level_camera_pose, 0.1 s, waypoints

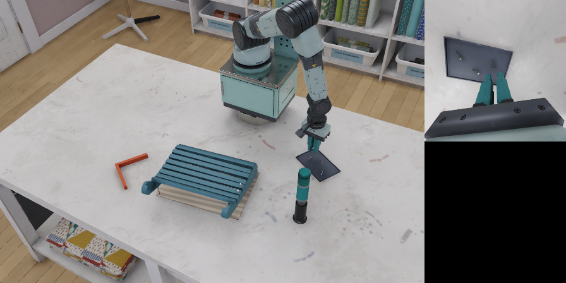R 295 1224 1208, 0 100 0, -78 0 63, 13. Camera 1272, -5 69 72, 100 7 0
R574806552500600500422500563013

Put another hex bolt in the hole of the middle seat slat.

R573811550500600500429500571013
